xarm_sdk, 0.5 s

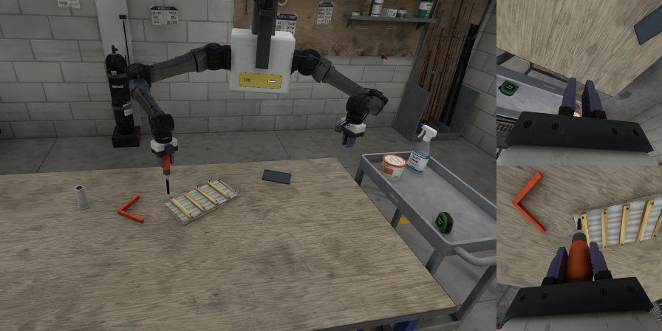R 497 -401 233, 0 0 -100, -66 75 0, 35. L 448 371 335, 0 0 -100, -88 -47 0, 14. Base. Camera 1647 -128 969, -84 5 -54, 2 100 6
right.set_servo_cartesian([496.9, -401.5, 232.9, -179.8, 0.0, -138.8])
right.set_gripper_position(313)
left.set_servo_cartesian([447.9, 370.9, 334.5, 179.9, 0.0, -62.2])
left.set_gripper_position(127)
base.move(0.0, 0.0, 0.0)

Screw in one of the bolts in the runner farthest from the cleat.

right.set_servo_cartesian([498.1, -399.0, 218.8, -179.8, 0.1, -137.8])
right.set_gripper_position(0)
left.set_servo_cartesian([447.5, 370.4, 333.7, 179.8, 0.0, -62.2])
base.move(0.2, 0.0, 0.0)
